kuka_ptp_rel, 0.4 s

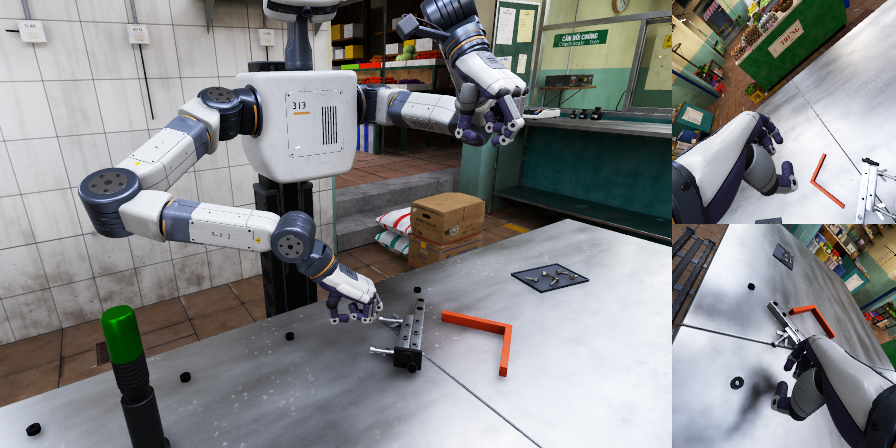R joints 57 51 -79 106 73 -45 -12, 491 -126 25, 0 0 -100, 44 90 0, 9, tips 17 29 105, 18 62 105, 6 44 72, -10 40 64, -21 39 58. L joints 84 8 -51 81 41 -106 50, 637 15 370, 0 0 -100, -100 0 0, 17, tips 17 -24 106, 17 -69 108, 6 -43 74, -10 -40 66, -21 -39 60. Torso joints 660. Camera 1041 -486 474, -81 48 -35, 51 86 -2

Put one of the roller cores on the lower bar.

R: GRIP(14.5)
R: SET_thumb({thumb_x -0.4, thumb_y -7.6, thumb_z 3.3})
R: SET_index({index_x -1.7, index_y 10.0, index_z 4.4})
R: SET_middle({middle_x 0.1, middle_y 0.0, middle_z 2.3})
R: SET_ring({ring_x 0.0, ring_y -0.1, ring_z 2.8})
R: SET_little({little_x -1.0, little_y 0.0, little_z 3.2})
L: GRIP(13.0)
L: SET_thumb({thumb_x 0.1, thumb_y -4.5, thumb_z -1.1})
L: SET_index({index_x 1.3, index_y 4.6, index_z -1.9})
L: SET_middle({middle_x -0.4, middle_y 0.3, middle_z -1.7})
L: SET_ring({ring_x 0.1, ring_y 0.4, ring_z -2.0})
L: SET_little({little_x -0.3, little_y 0.0, little_z -1.0})
